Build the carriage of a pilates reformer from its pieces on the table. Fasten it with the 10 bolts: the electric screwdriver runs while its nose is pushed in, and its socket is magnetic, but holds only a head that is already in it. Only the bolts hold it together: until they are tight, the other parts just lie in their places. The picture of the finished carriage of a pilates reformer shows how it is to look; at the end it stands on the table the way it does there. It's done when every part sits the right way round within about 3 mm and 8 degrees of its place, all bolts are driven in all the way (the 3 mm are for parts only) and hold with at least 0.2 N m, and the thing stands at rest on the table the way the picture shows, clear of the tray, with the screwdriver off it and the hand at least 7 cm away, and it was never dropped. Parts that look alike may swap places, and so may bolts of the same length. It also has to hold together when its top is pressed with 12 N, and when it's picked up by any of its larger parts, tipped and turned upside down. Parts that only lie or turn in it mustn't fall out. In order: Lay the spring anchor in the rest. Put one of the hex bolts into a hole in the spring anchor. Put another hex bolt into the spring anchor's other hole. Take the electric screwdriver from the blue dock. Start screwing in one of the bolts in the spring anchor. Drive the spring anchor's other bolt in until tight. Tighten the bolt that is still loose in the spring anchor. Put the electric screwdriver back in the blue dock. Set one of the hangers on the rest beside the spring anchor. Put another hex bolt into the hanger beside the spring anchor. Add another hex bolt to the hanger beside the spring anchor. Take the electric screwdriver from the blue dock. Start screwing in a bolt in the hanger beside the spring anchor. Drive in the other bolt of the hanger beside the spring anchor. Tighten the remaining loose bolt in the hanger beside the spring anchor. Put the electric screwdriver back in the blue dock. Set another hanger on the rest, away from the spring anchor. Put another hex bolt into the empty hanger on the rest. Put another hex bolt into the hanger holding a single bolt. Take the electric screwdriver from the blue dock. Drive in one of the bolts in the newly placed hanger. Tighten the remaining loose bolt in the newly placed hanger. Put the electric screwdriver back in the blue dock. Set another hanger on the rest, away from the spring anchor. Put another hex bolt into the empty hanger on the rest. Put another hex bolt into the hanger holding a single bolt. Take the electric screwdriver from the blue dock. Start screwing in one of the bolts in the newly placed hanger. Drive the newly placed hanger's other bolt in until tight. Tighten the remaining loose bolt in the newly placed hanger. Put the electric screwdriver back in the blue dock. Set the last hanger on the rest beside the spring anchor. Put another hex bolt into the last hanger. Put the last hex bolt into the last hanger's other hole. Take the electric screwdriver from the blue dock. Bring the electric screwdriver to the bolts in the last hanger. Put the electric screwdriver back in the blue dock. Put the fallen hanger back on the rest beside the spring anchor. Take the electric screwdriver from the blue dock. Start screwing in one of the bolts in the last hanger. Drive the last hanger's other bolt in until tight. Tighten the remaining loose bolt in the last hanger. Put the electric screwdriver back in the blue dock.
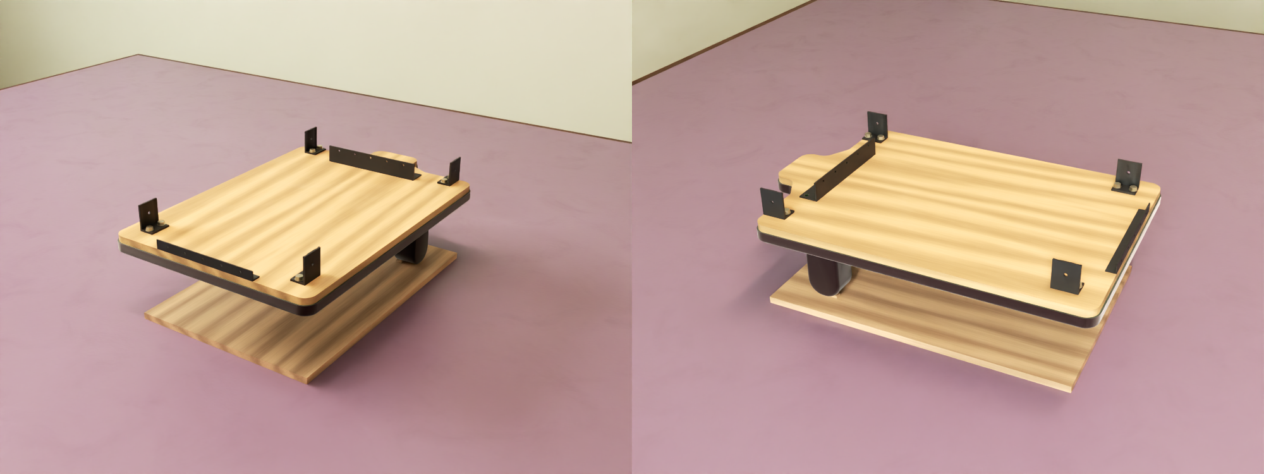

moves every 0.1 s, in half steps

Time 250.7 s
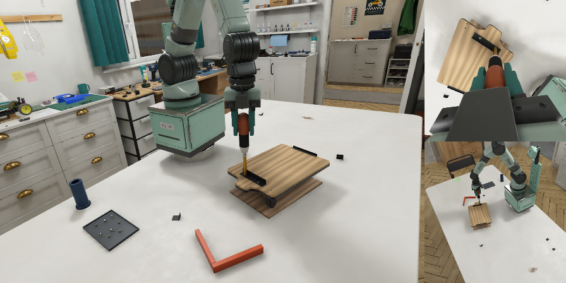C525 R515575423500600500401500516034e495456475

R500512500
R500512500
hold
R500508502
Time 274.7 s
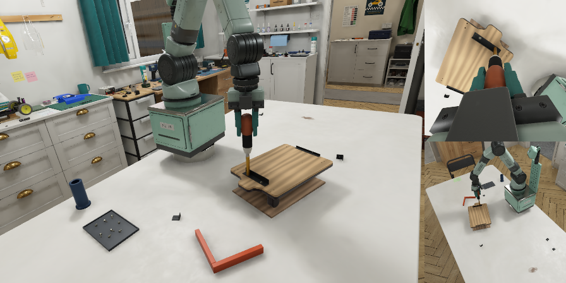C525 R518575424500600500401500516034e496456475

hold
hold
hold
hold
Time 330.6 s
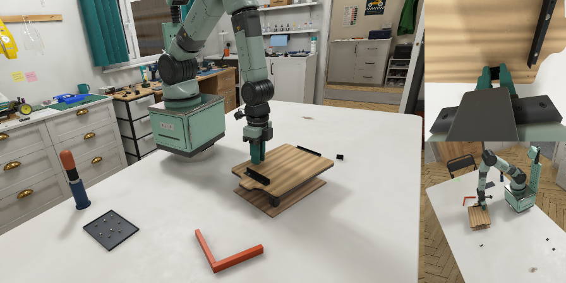C525 R528607440500600500432500427019e511471462

R464466472500514500500
R449474463500520500500
R448486457500522500500
R454496459500520500500
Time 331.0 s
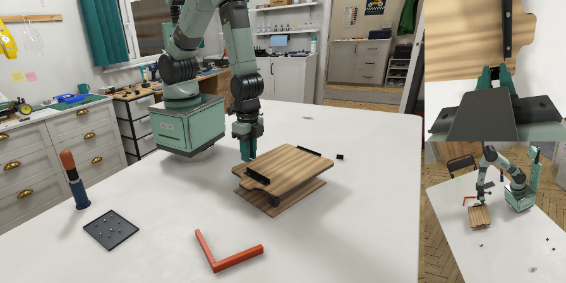C525 R519601434500600500423500436019e503467461

R465506468500514500500
R479512484500508500500
R491510493
R496504498500502500500
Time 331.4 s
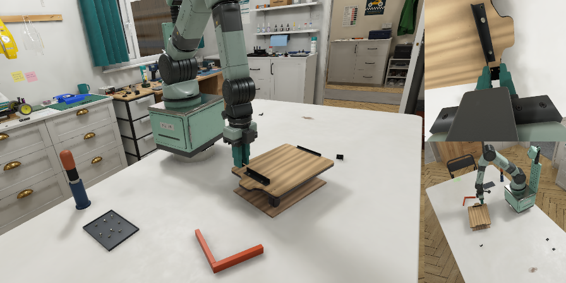C525 R513603429500600500418500442019e501468457

hold
hold
hold
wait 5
R498504502
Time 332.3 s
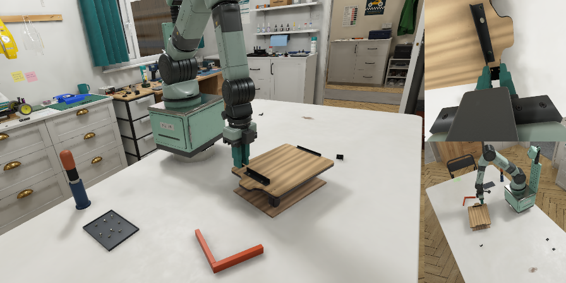C525 R513603429500600500418500443019e500468456

R495508506
R491514511
R489518515
R491516513
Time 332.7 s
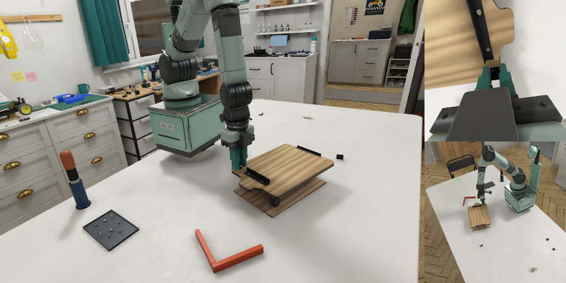C525 R512606432500600500418500442019e501470455

R491512509
R493510507
hold
R500504502
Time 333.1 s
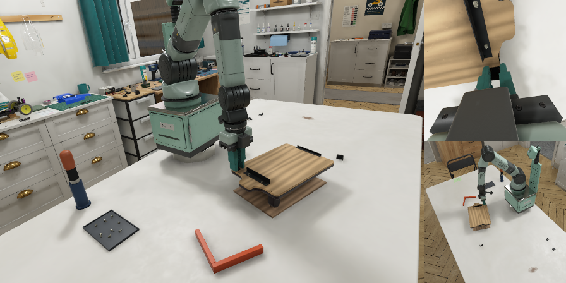C525 R510608433500600500418500443019e500471453

R500502502
R500500500500500500514
R500500500500500500513
hold
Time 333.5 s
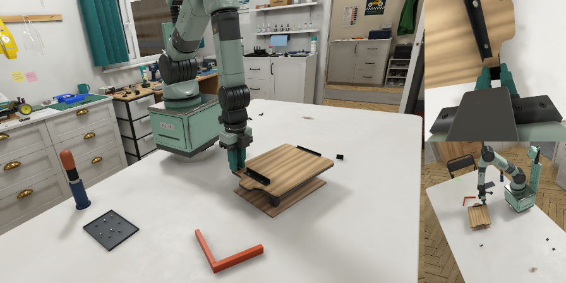C525 R510608433500600500418500443029e501471453

hold
hold
hold
R500496500
R500488500
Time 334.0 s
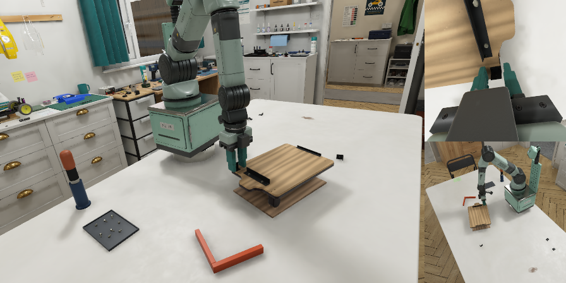C525 R510608433500600500418500443032e501471454

R500476500
R500466500
R500468500
R500484500
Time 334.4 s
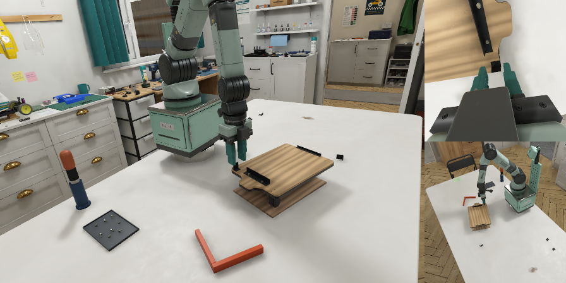C525 R510602433500600500418500443032e499466458

R500496500
hold
hold
Re490500495
hold
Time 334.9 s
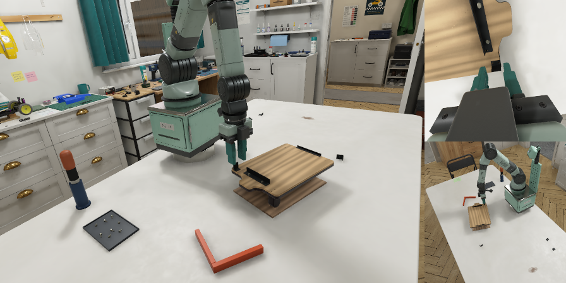C525 R510601433500600500418500443032e498466458

hold
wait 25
R498500500
R479494490496502498500
R456490478494504495480
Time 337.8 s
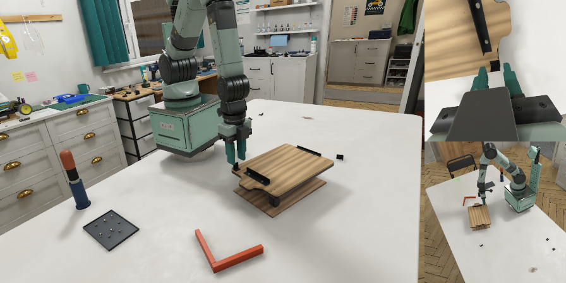C525 R509601432501600499418500443032e496465458

R431494465491506493500
R414502458487506491500
R404508455485506491500
R400512452485506491500
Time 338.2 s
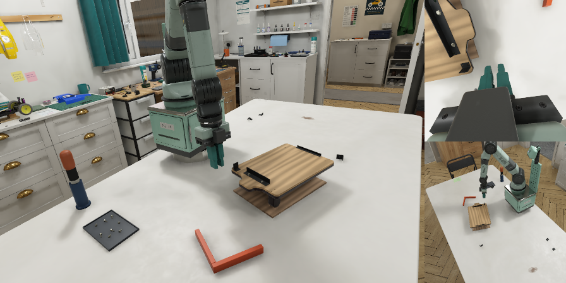C525 R492601424506599491416500446012e479464452

R398516452485508491500
R402518454485508491500
R402518454485508491500
R396518452485508492500
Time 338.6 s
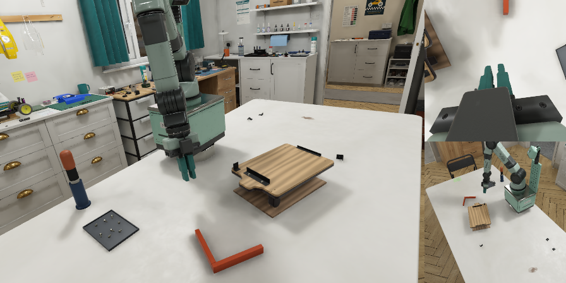C525 R471605415512597479413501451012e454469445

R400520454485508492500
R400522456483508492500
R400524456483508492500
R400524456485506492500
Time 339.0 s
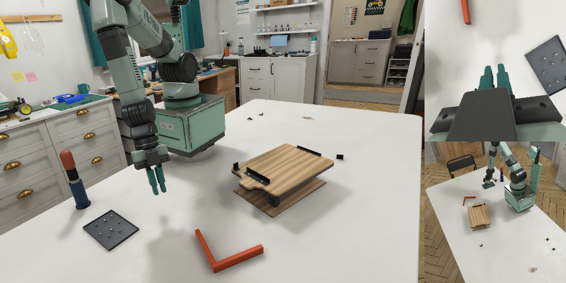C525 R450609406516593467410500456012e429476446

R396528456489506493500
R400528456
R404532457
R406536455
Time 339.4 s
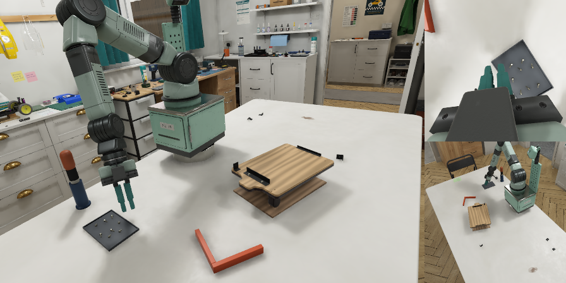C525 R428615397518591462409500458012e408488452

R415536460498500500500
R427532465
R444530475
R463526484
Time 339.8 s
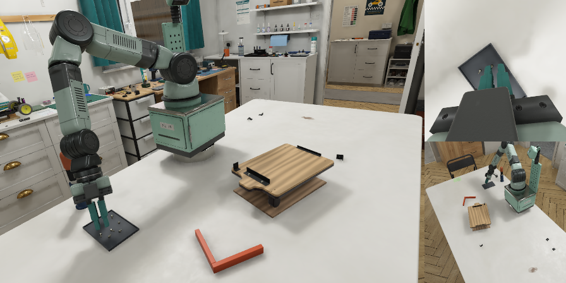C525 R412622390518591462409500458012e396500456

R483516492
hold
hold
hold
R500500500
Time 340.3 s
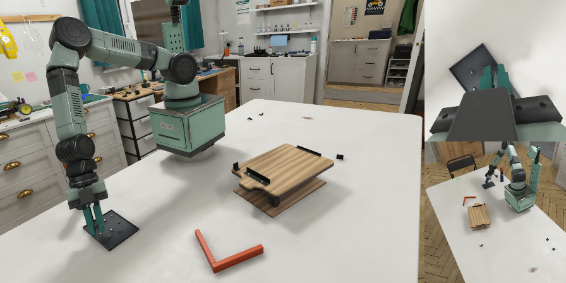C525 R410624389518591462409500458012e395503456

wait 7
R502504500500498500500
R502510502500496500500
R502514502500496500500
R502512502
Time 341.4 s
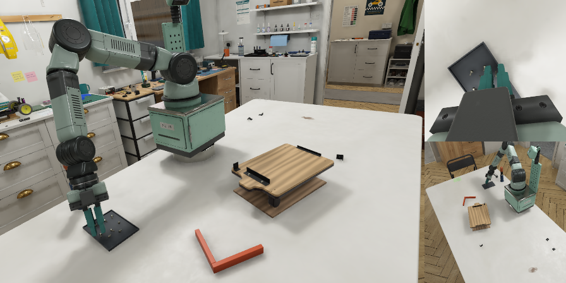C525 R410626389519591462410500456012e394505456

R502510500
R502508500
R500504500
R500502500500500500488
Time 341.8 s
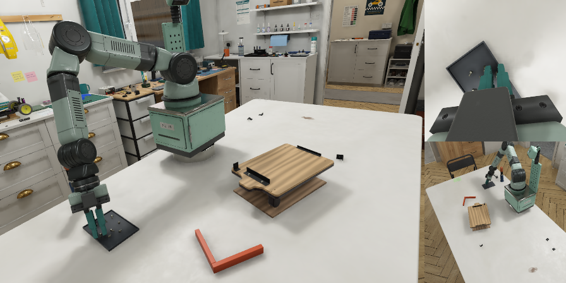C525 R411628389519591462410500456012e394506455

hold
hold
hold
hold
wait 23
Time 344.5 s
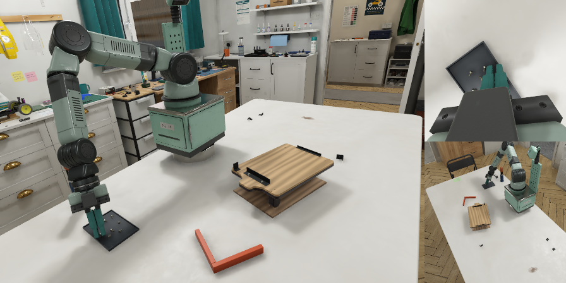C525 R411628389519591462410500456006e394506455

R512492497500502500500
R533476493500508500500
R561462490500514500500
R588456488500520500500
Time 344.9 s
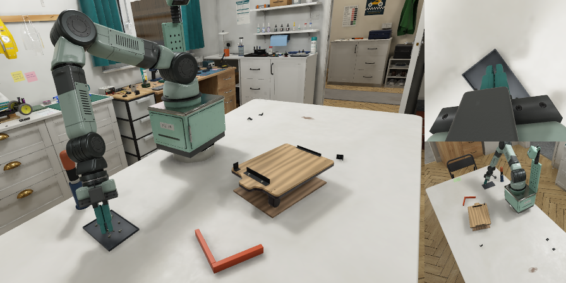C525 R417623388517590461408500461006e401500451

R601456492500524500500
R602458500502526500500
R602460506502526500500
R606460510500526500500
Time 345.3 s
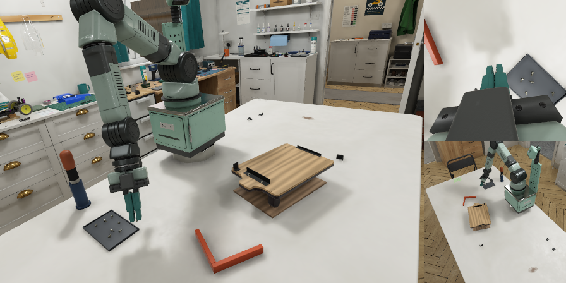C525 R442613387509591459402500481006e427485440

R601464516500526500500
R600466524500524500500
R601468532500524500500e624460508
R599470540500524502500
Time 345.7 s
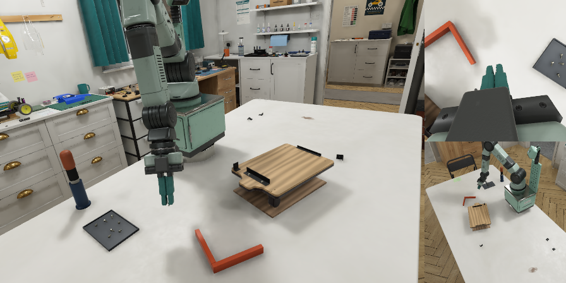C525 R461607391502590457400501496006e453475439

R596472547502524502500
R593476553502524500500
R591480557500524500500e604478542
R589482559500522500500
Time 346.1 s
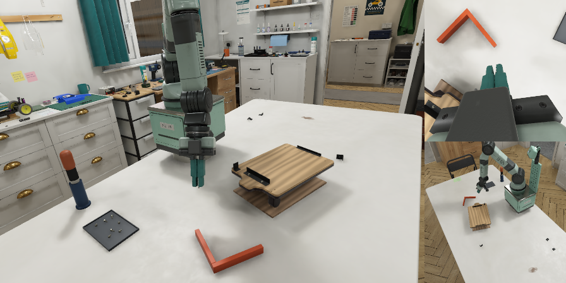C525 R483601404493591458401500517006e479469446

R588484563500516500500
R586486567500508500500
R588488571
R585490574
